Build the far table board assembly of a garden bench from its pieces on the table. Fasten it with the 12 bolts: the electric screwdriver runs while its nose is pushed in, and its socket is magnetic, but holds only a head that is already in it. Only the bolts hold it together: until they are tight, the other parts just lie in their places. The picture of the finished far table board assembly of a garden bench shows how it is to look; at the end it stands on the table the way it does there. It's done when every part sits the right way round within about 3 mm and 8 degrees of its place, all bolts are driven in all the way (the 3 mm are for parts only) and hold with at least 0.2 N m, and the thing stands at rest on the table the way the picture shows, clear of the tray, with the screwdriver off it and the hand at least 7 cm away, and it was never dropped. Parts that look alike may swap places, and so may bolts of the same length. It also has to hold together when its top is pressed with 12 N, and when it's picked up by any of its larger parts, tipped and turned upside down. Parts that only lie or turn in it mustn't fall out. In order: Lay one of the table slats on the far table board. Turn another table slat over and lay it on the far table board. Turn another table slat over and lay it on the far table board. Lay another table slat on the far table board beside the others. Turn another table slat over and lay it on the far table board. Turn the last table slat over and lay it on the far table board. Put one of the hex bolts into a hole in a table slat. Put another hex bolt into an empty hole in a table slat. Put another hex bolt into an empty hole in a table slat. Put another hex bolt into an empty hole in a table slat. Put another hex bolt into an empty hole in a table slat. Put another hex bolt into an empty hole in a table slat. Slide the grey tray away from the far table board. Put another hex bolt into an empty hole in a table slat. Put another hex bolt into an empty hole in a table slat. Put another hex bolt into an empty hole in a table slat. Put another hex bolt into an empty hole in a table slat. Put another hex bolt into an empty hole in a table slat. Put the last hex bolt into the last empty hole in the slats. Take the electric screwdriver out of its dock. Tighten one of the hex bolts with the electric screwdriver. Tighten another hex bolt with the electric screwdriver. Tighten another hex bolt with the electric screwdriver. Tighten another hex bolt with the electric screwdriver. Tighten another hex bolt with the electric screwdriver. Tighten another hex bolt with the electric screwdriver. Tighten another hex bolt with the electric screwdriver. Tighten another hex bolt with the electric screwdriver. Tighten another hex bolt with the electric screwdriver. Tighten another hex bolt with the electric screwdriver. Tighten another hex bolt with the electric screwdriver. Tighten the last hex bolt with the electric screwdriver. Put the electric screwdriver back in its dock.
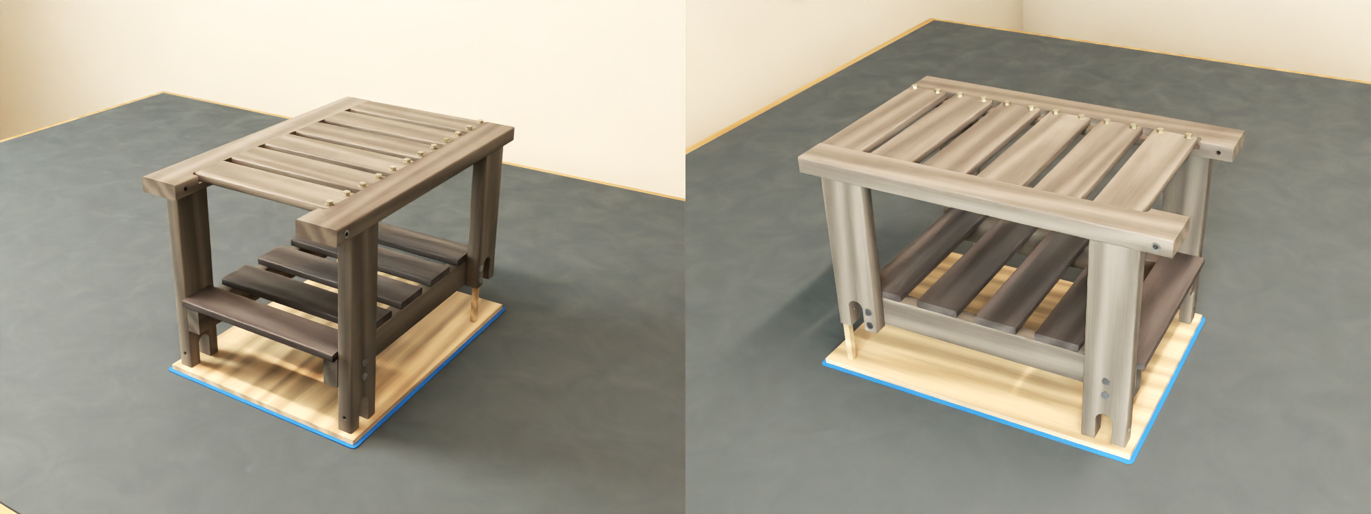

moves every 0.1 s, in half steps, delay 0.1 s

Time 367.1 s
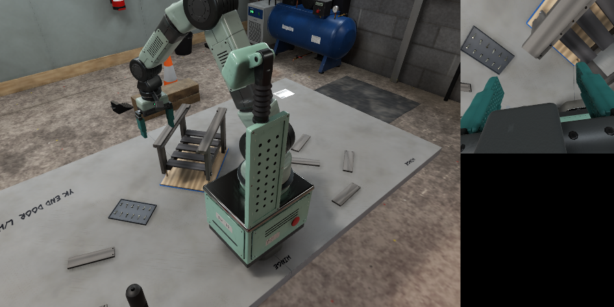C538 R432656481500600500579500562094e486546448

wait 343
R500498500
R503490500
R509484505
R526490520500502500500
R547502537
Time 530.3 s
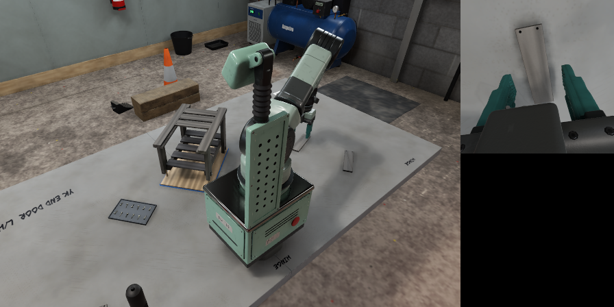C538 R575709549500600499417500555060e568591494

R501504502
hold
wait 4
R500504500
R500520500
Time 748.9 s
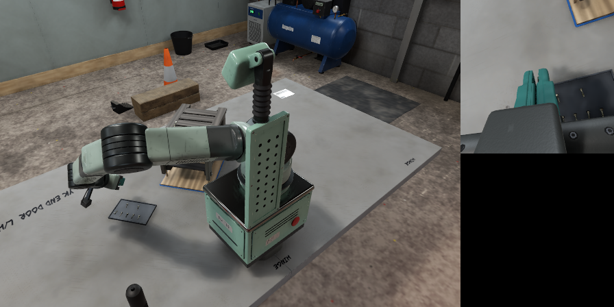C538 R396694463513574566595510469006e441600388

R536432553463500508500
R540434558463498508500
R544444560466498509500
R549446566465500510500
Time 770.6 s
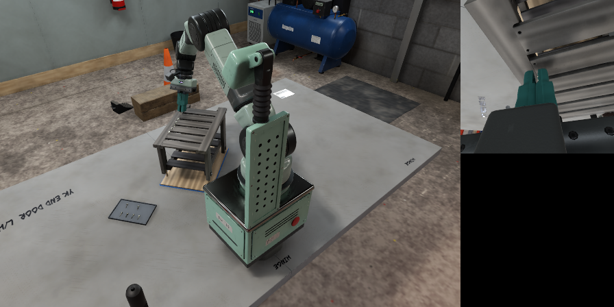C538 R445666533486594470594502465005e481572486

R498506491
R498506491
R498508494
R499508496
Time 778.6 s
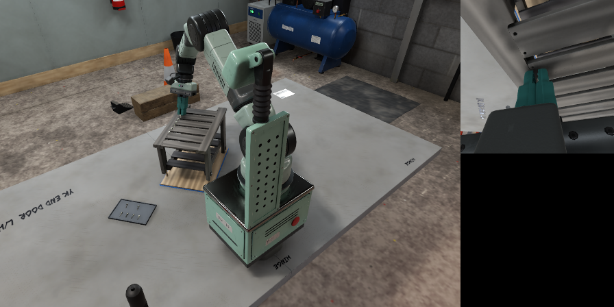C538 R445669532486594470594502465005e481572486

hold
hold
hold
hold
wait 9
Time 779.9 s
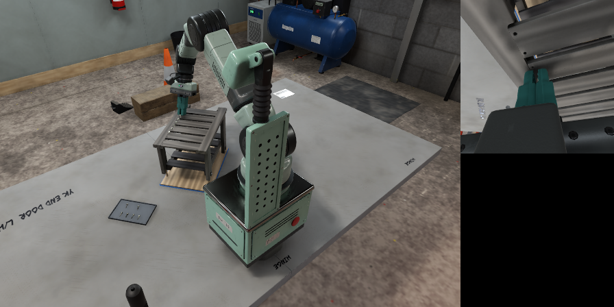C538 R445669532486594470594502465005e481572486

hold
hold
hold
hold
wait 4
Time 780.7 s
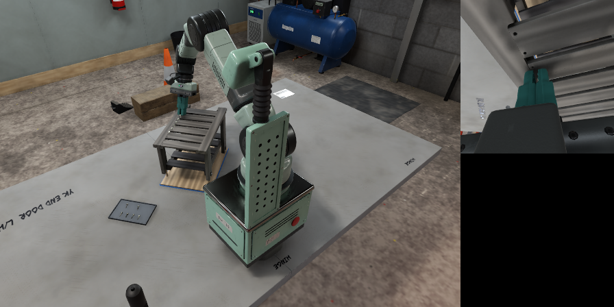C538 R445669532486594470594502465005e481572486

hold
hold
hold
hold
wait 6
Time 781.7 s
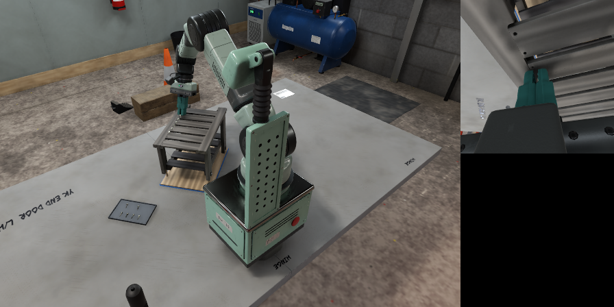C538 R445669532486594470594502465005e481572486

hold
hold
hold
hold
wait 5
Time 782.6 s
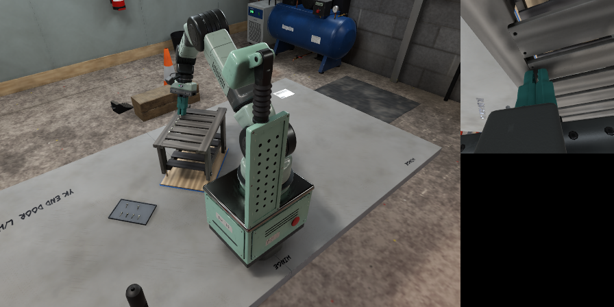C538 R445669532486594470594502465005e481572486

hold
hold
hold
hold
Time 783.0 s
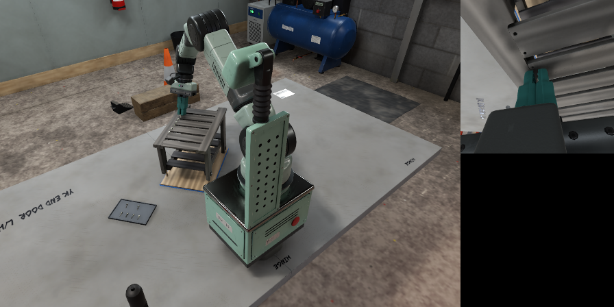C538 R445669532486594470594502465005e481572486

hold
hold
hold
hold
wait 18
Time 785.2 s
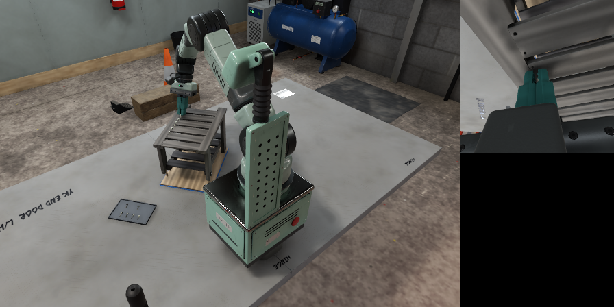C538 R445669532486594470594502465005e481572486

R500500500500500500514
R500500500500500500507
hold
hold
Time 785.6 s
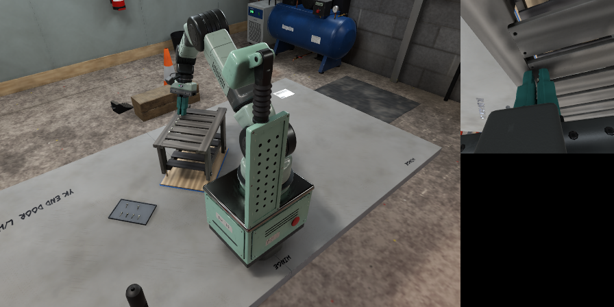C538 R445669532486594470594502465013e481572486

R500496500
R500484500
R495472494
R482470473500498500500
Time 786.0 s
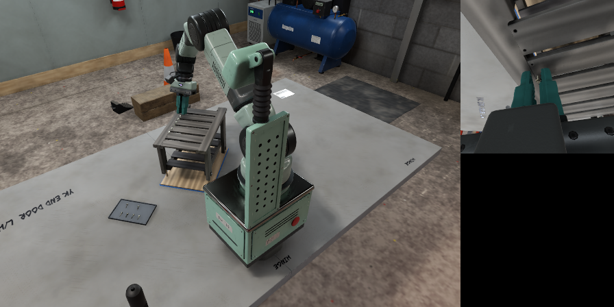C538 R445667532486594470594502465012e481571485

R470476448500492500500
R458482426502482499500
R454488414506474498503
R455492413506466498500
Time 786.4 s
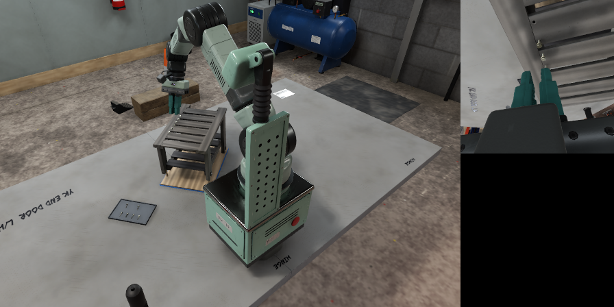C538 R438663520489595470596502473012e480566479

R464496424506462498500
R465498429507460499496
R465500431509462498500
R466500433507462499500
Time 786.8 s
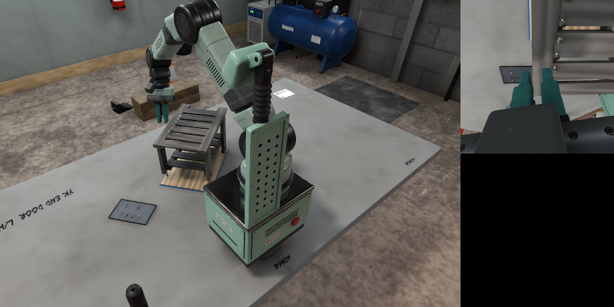C538 R430662504498596473600502500011e476561469

R465502431507460499500
R465504431508462501500
R461508429508462501500
R461514434507462502500
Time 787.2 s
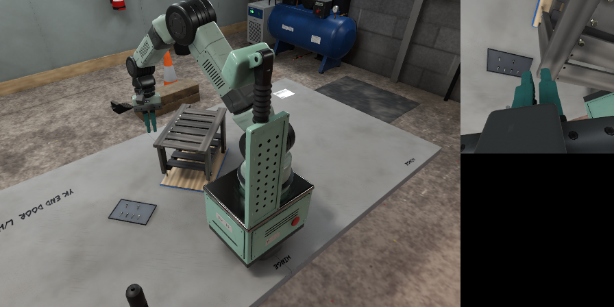C538 R423663489505598480596501528011e472558461

R461518437507462502500
R463524435507462502500
R465530436505462504500
R469538438506460505500
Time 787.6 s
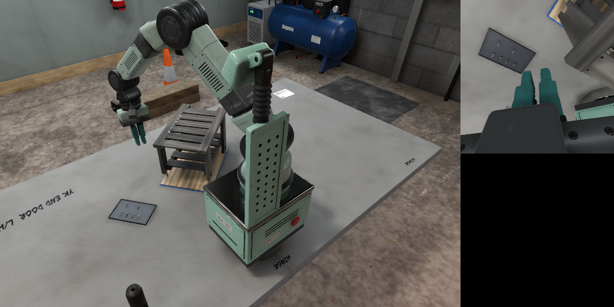C538 R415667476508599486585501553011e468559454

R472546444506460505500
R475558451506460505500
R477564460505462506500
R479566466505462506500
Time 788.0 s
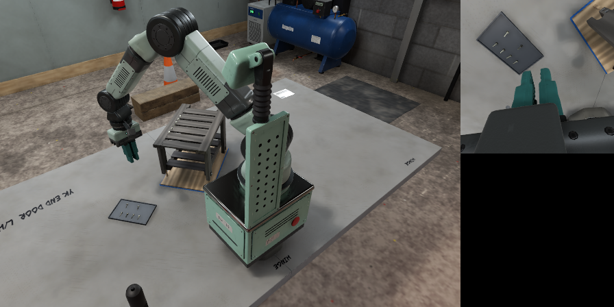C538 R410677465507599493566500575011e462562450

R480568475505462506500
R485574484505462506500
R491580489503462508500
R497586492503464508500
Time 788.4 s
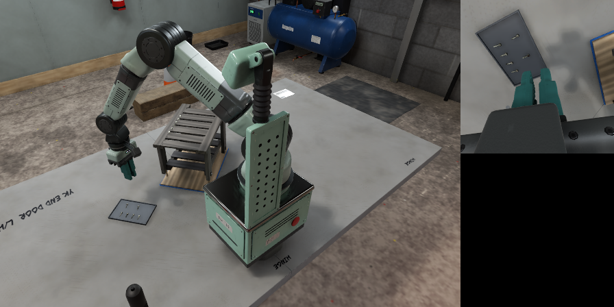C538 R406692460505600498544500590011e454569450

R497592492502468506500
R495582494501478504500
R496568498502488503500
R496552501
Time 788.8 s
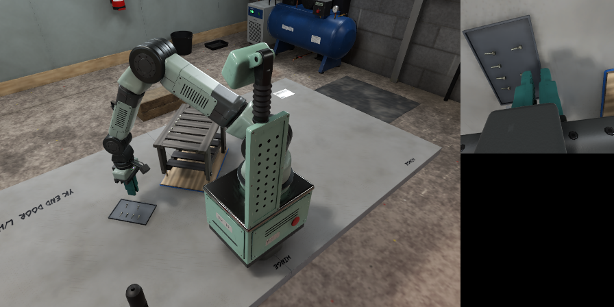C538 R405710459501600499525500597011e447580452

R498536501501498502500
R500518503
hold
hold
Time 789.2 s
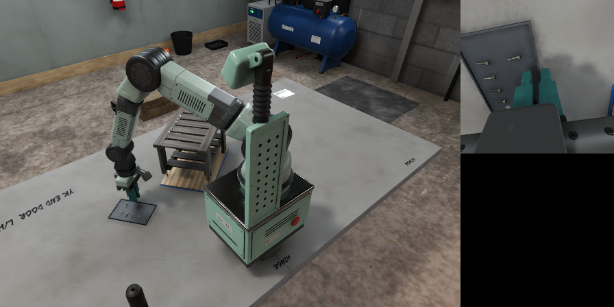C538 R405717459500600500523500597011e443586452

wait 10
R500502500
R501506502
R500510503
R500512503498500501500
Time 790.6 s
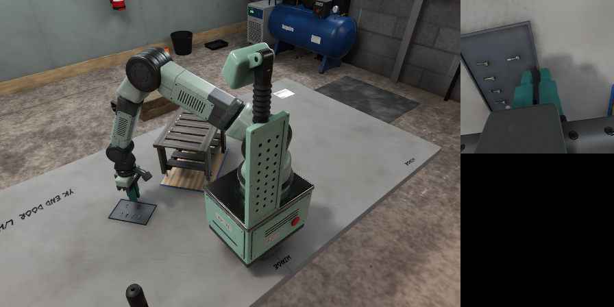C538 R405717459500600500523500597011e443587452

R501512502
R501512502
R500512500
R500512500
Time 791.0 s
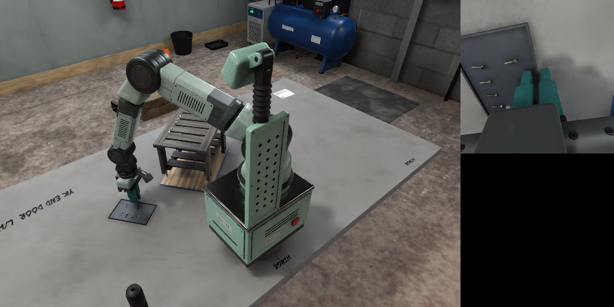C538 R405719460500600500523500597011e443589453

R502512499
R500512500500500500490
R500508500
R500500500
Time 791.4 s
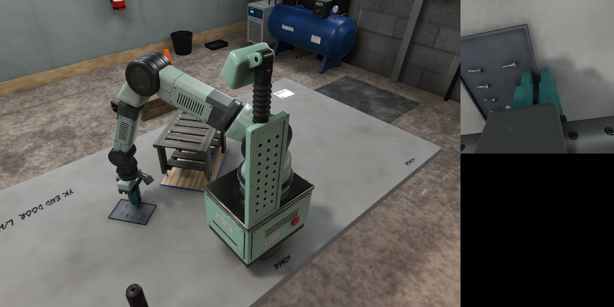C538 R405722460500600500523500597011e442591453

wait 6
R500502500
R499502498
R497504492
R493504488500498500500
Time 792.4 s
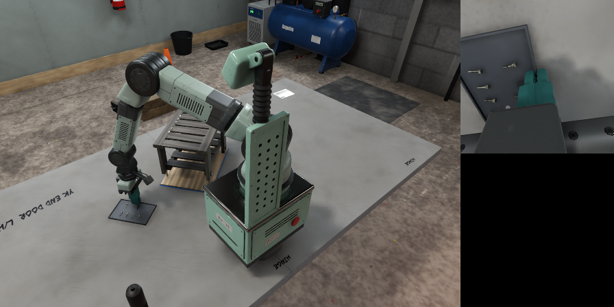C538 R405722460500600500523500597003e442590453

R490502480
R484502472497496500500
R481502466
R479502463498496501500
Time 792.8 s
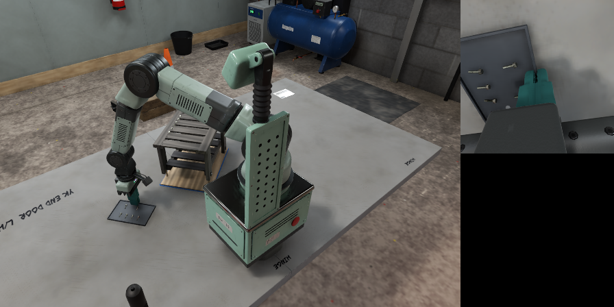C538 R404722458501600501522499598003e441591452

R477502460
R480502465497496502500
R478502462
R481502466498498501500
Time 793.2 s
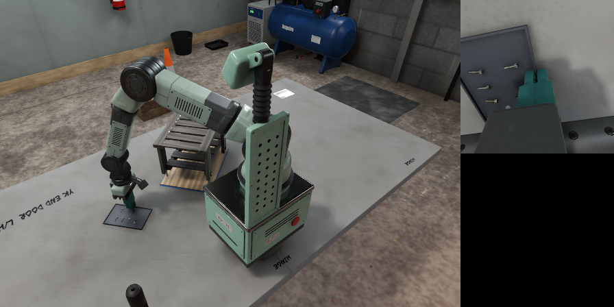C538 R401722453501600500519499598003e440592448

R481502466498496501500
R481502466
R483502468497496502500
R483502468
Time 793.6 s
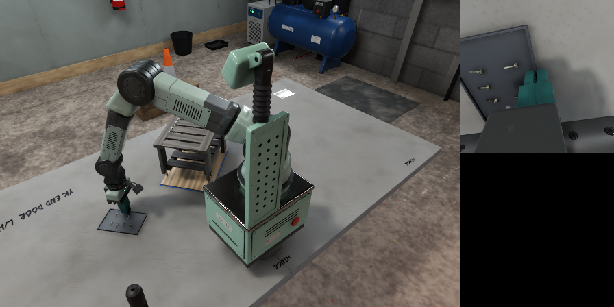C538 R398722448501600501517499598003e438592444

R481502466498496501500
R480502468
R481502469498496501500
R483502468
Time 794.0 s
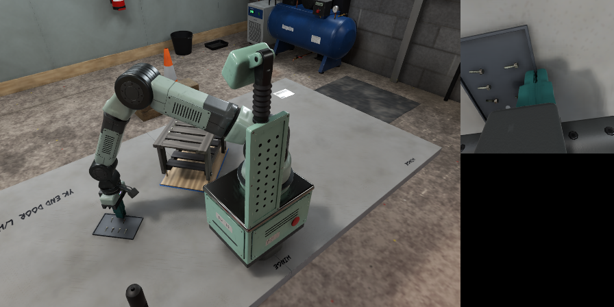C538 R395722443501600500515499599003e437593441

R483502468498496501500
R483502468498496501500
R483502468498496501500
R483502468497496502500
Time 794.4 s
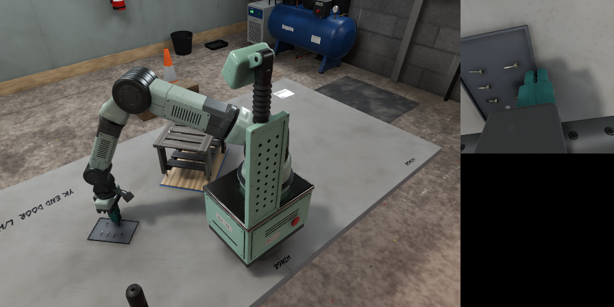C538 R392722438501600501513499599003e436595437

R481502466497496502500
R481502466498496501500
R481502466
R483502468498496501500
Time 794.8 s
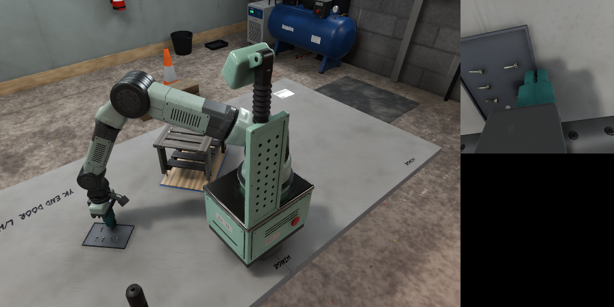C538 R389722433501600500510500599003e435596434

R483502468
R484502467497496502500
R484502467497496502500
R481502466498496501500
